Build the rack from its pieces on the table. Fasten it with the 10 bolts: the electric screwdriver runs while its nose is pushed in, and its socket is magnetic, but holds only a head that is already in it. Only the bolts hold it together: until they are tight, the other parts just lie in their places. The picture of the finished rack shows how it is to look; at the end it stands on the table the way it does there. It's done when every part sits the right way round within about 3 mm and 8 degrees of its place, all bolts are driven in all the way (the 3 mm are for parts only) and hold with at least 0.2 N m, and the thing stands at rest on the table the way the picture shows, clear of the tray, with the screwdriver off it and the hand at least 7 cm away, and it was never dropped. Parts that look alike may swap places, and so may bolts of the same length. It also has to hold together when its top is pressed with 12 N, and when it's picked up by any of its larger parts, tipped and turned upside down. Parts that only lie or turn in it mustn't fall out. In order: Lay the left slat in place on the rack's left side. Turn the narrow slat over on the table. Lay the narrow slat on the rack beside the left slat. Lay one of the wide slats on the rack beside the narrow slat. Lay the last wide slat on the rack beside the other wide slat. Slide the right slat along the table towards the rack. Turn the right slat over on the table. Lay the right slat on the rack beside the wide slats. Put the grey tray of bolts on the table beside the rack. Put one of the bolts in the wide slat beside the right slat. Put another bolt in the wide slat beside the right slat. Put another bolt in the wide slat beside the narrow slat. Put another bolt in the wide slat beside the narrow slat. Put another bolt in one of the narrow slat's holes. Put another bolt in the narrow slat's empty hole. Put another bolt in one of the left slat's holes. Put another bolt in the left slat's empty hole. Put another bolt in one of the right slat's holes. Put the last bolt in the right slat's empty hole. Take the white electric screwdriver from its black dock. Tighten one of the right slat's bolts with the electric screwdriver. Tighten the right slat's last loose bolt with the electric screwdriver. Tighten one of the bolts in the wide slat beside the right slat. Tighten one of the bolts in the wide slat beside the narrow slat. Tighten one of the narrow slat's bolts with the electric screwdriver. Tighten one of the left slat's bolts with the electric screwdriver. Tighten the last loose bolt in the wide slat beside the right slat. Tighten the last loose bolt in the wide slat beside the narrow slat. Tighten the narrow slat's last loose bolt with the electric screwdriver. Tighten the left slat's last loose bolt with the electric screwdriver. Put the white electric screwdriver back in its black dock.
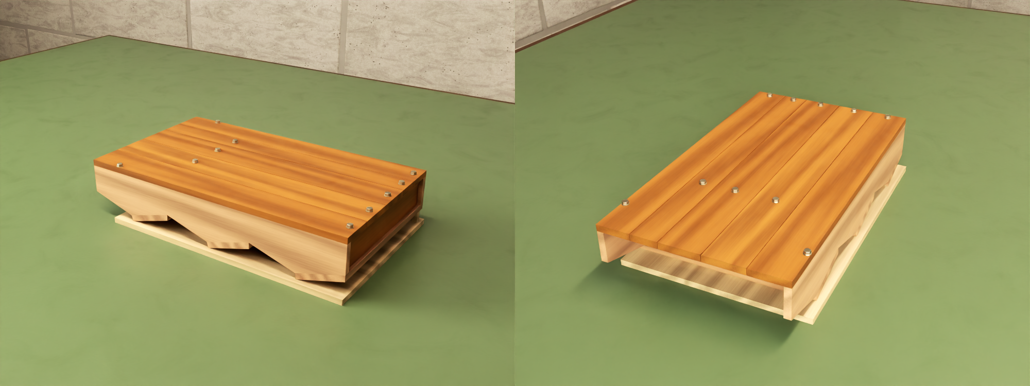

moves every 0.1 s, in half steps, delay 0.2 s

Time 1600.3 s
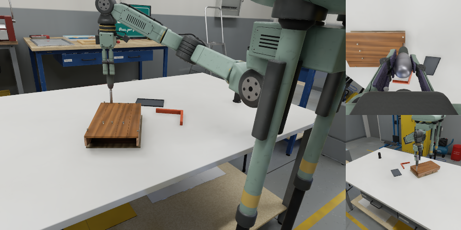C523 R436557501500600500492500600033e519532492

hold
hold
hold
hold
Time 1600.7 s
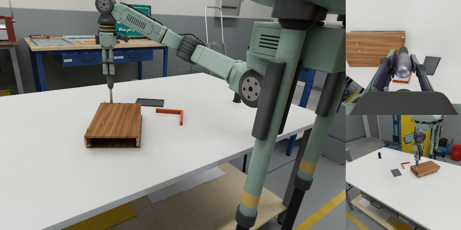C523 R436557501500600500492500600033e519532492

hold
hold
hold
hold
hold
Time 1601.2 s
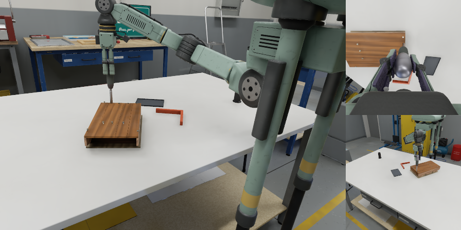C523 R436557501500600500492500600033e519532492

hold
hold
hold
hold
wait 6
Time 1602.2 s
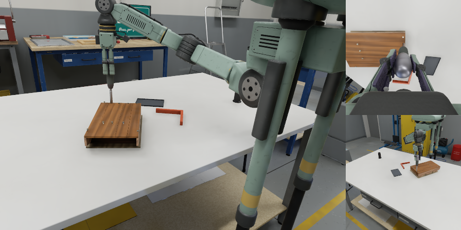C523 R436557501500600500492501600033e519532492

hold
hold
hold
hold
hold
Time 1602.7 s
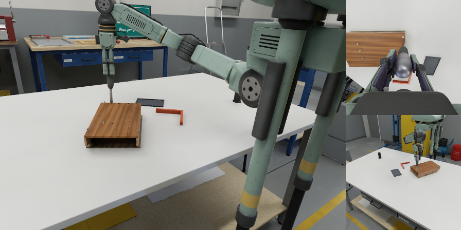C523 R436557501500600499492501600033e519532492

hold
R500502500
hold
R500504500
R500508500
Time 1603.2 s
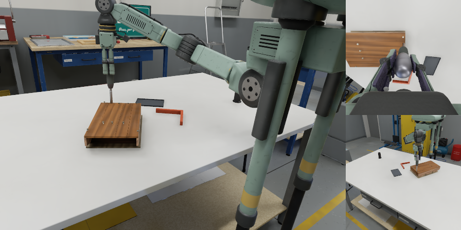C523 R436557501500600499492501600033e518532492

R500512500
hold
R498510500
hold
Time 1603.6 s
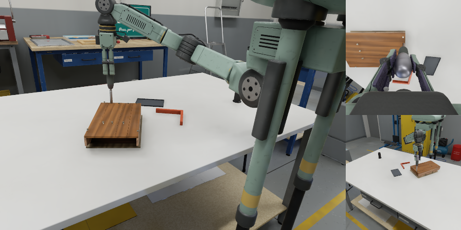C523 R437557501500600500492500600033e519533492

hold
hold
R500510502
hold
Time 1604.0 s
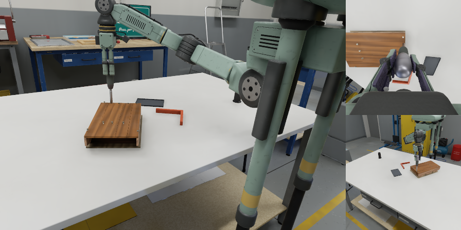C523 R436557501500600500492500600033e518533492

hold
hold
hold
hold
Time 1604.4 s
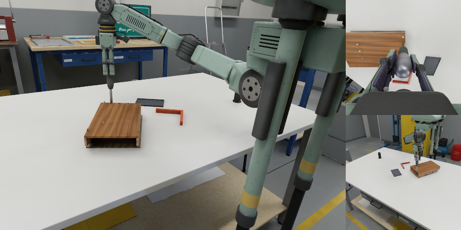C523 R436557501500600499492501600033e518533492

R500510500
hold
hold
hold
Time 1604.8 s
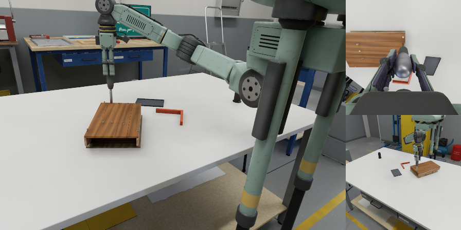C523 R436558501500600500492500600033e519533492

hold
hold
hold
hold
hold
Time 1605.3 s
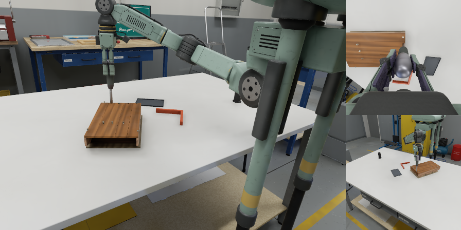C523 R436558501500600500492500600033e519533492

hold
hold
hold
hold
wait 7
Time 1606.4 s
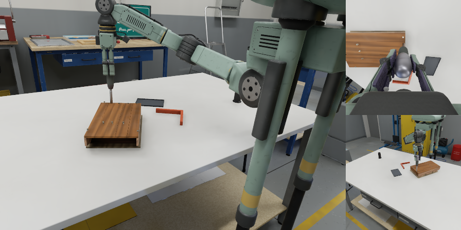C523 R437558501500600500492500600033e519533492

hold
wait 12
R501506494504500500500
R501502486510500501500
R500500472520500500500e513488507
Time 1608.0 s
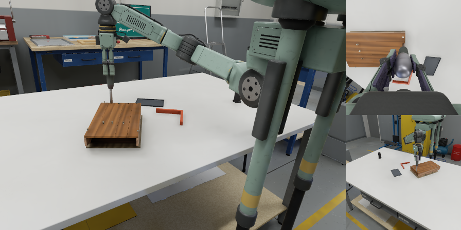C523 R437557501500600500492500600033e519533492

R501504460528500502500e517474508
R504508454534500503500e520466506
R504512454534500503500e514464501
R504514454534500503500e508456495
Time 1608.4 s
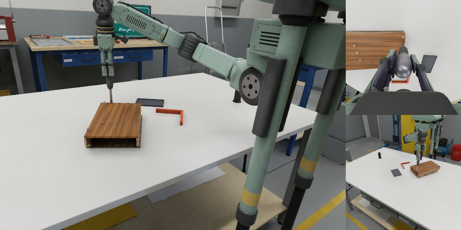C523 R437557494499599517492483598033e522528494

R506516456532500503500e503454490
R505508470520500502500e501462488
R501496486508500499500e499468490
R498484500498502498500
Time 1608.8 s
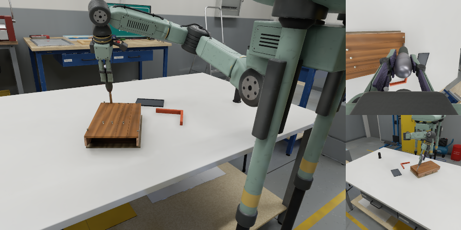C523 R438560484496591541492458591033e523519492

R493472507492502499500
R484470521482500500500
R475468534472500498500
R468474543468500497500e479502486
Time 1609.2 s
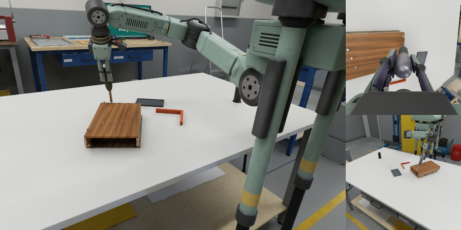C523 R437556485497593538492462592033e522517491

R464478547468500497500
R468486545470500499500
R475494538468500499500
R484506527476500500500
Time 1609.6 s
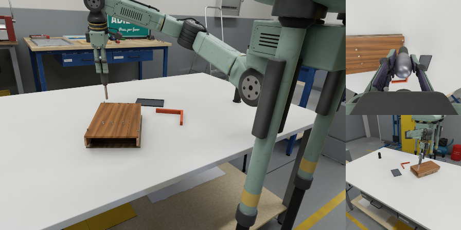C523 R430551494500599514492486599033e515518486

R489514515488500501500
R495512508498500500500
hold
R500498500500500500500
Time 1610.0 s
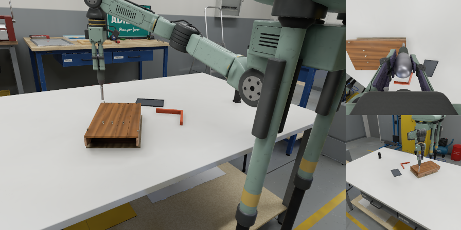C523 R427553499500600499492501600033e511521484

hold
hold
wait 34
R506500501
R510502501500500502500
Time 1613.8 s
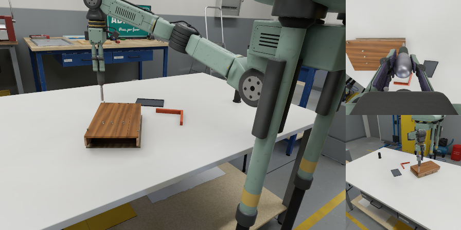C523 R427553499500600499492501600033e511521484

R512504503
R512504503498500502500
R508504501
R504506500
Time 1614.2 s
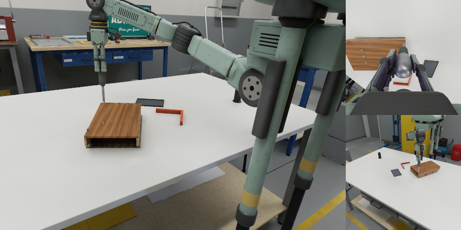C523 R429554500499600499492501600033e514522487

R500506500
R500506500
R500506500
hold
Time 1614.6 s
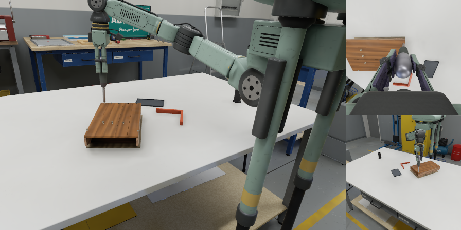C523 R429555500499600499492500600033e515523488

hold
hold
R500502500
R500500500
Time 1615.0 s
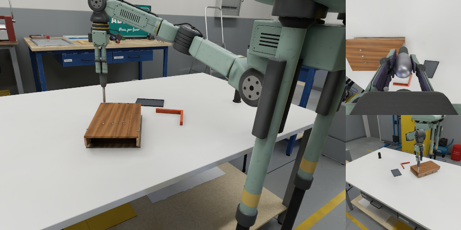C523 R429555500499600499492501600033e515523488

R500500498
R500500498500500500500
hold
hold
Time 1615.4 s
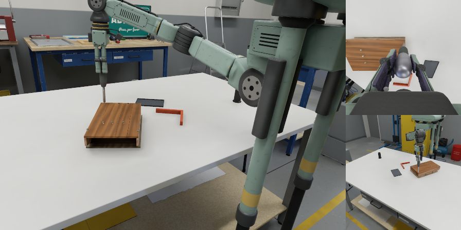C523 R429555500499600500492500600033e515523487

Re470572493
hold
hold
hold
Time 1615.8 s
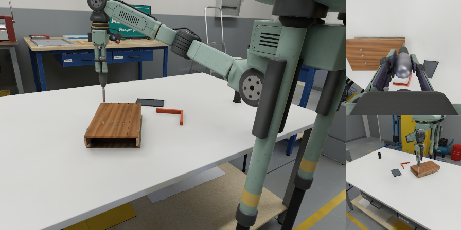C523 R429555500499600500491500600033e511531487

hold
hold
hold
hold
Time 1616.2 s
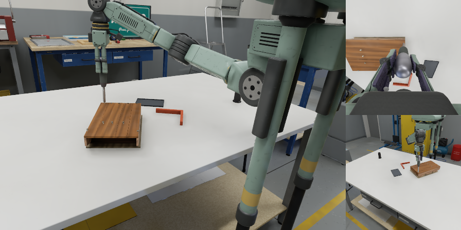C523 R429555500499600499492500600033e511532487

hold
hold
hold
hold
hold
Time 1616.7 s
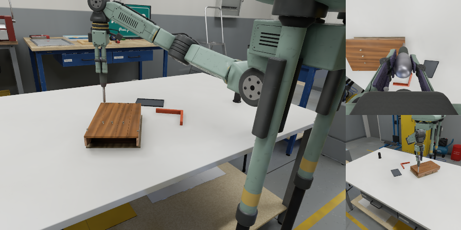C523 R429555500499600500492500600033e511532487

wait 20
R500504500
R500506500
R500508500
hold
hold
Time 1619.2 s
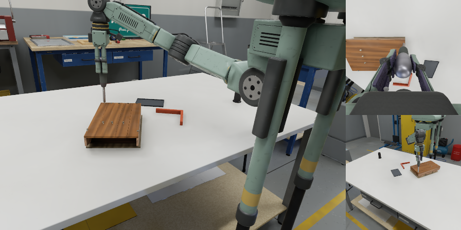C523 R429556500499600500492500600033e511532487

R500506500
R500508500
hold
hold
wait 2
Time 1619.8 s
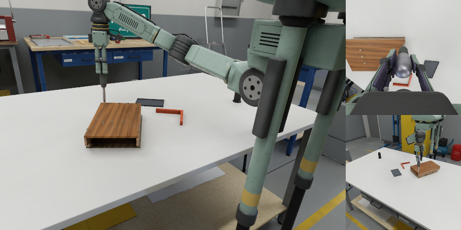C523 R430556500499600500492500600033e512532487

hold
R500508500
hold
hold
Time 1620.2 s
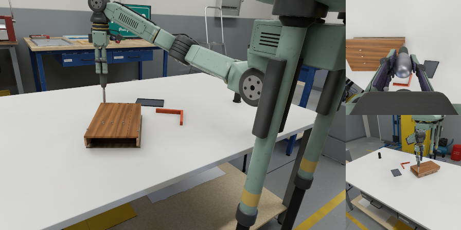C523 R430556500499600500492500600033e512532487

hold
hold
R498508500
hold
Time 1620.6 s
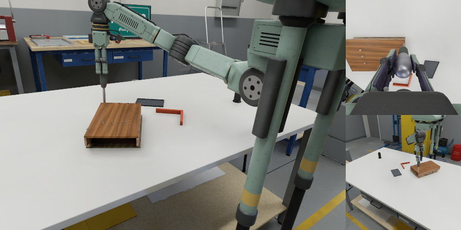C523 R430556500498600500492500600033e512532487

hold
R500508500
hold
hold
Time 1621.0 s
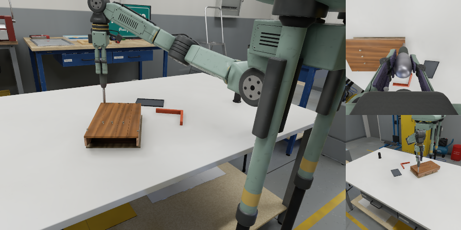C523 R429556500499600500492500600033e511532487

hold
hold
R500508500
hold
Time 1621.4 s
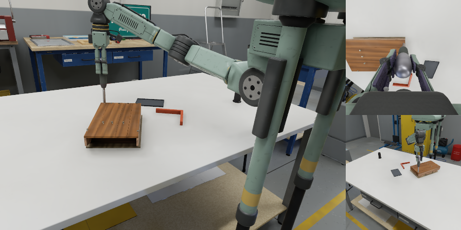C523 R429556500499600500492500600033e512533487

hold
hold
hold
R500508500
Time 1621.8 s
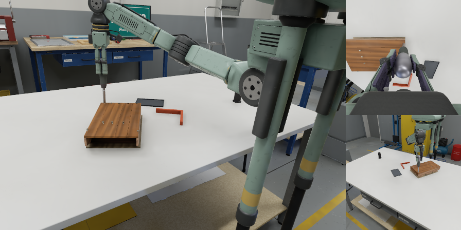C523 R430557500499600500492500600033e512533487

hold
hold
hold
R500508500
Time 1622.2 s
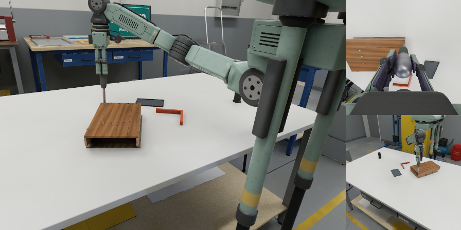C523 R430557500498600500492500600033e512533487

hold
hold
R498508500
hold
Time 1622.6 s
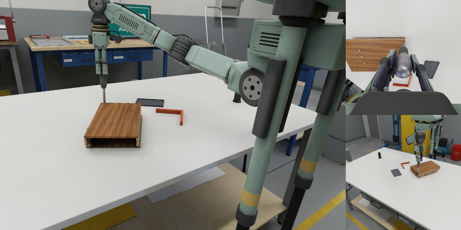C523 R430557500498600500492500600033e512533487

R500508500
hold
hold
R500508500
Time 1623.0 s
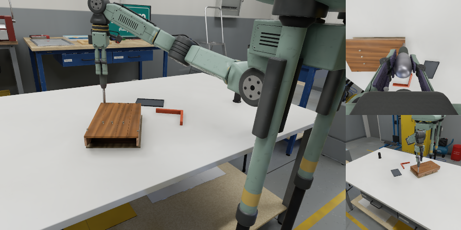C523 R429557500499600500492500600033e512533487

hold
R500508500
R500508500498500500500
hold
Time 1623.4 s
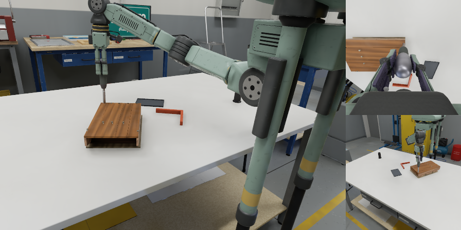C523 R430557500498600500492500600033e512533487

hold
hold
hold
hold
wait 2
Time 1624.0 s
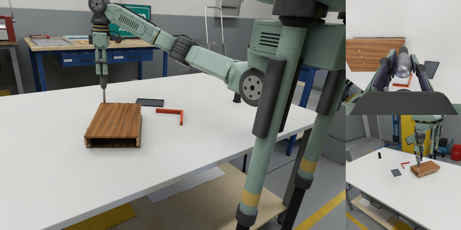C523 R430557500498600500491500600033e512533487

hold
hold
hold
hold
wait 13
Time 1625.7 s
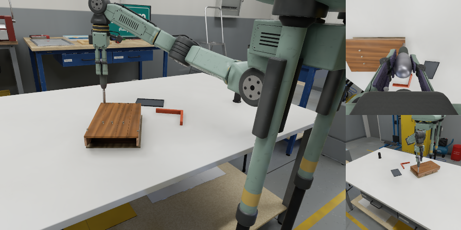C523 R430557500498600500491500600033e512533487

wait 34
R500506496502500500500
R501502488508500501500
R502502474516500501500e513498509
R503504462526500500500e519488512
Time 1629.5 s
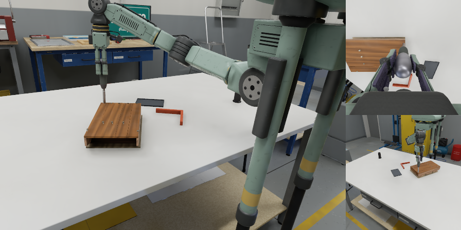C523 R430557499498600502491497600033e512534488

R504508454532500503500e519482512
R502510452532500503500e515474507
R502514454532500503500e510470501
R504518456530500503500e504464496
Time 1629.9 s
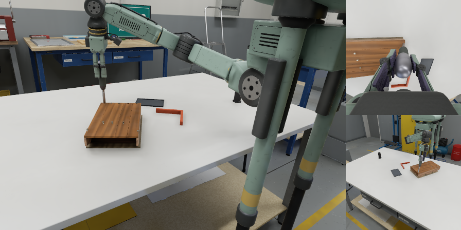C523 R430558490496597525492474596033e516530490

R503514466524500502500e503466494
R502502480e503470494
R503486490e505470494
R509472487494500499500e511460493
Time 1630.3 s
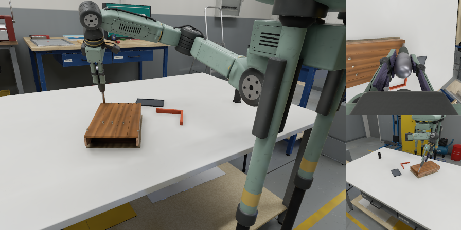C523 R431560483495590542492457590033e517522489

R523464472490500499500e518462500
R542466451480500498500e530464507
R558472433474500498500e539468513
R569480424470500497500
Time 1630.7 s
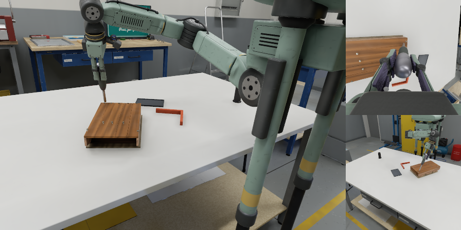C523 R435554477495594534492465593033e521515489

R571484418468500495500e536504523
R567490420466500495500e534508521
R563492425468500495500e539492515
R554498438472500496500e537494515
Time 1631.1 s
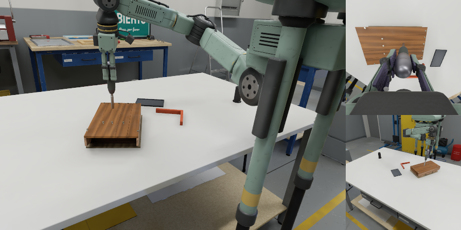C523 R450551460497599513491487599033e529514493

R538504455480500498500
R520514476
R506516495
hold
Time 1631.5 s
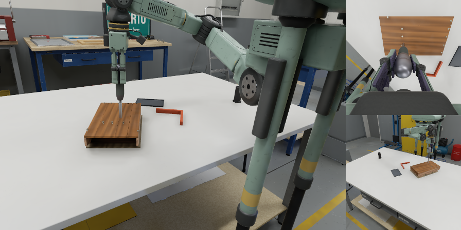C523 R458552451498600499491501600033e534515496

R500500500
hold
hold
hold
hold
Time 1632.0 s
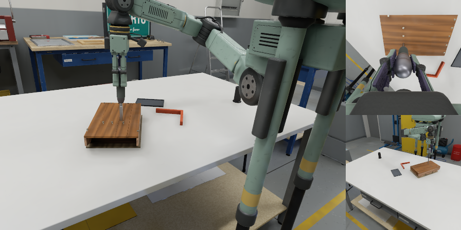C523 R458554451498600499491501600033e534515496

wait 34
R502500498500500498500
R504504496502500496500
R504506496502500496500
R504504496
R502504498500500498500
R500506500
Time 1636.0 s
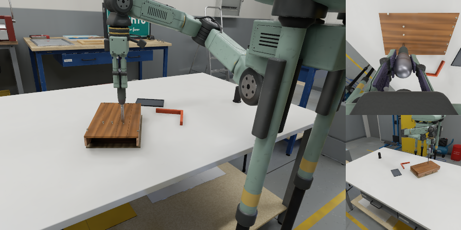C523 R459555450501600500491500600033e533515496

R500506502
R500504502
R500506502
hold
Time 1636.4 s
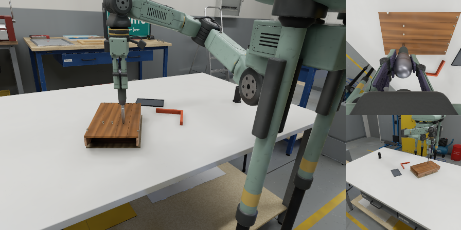C523 R459555450501600500491500600033e533516496

hold
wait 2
R502502500
R502500500
hold
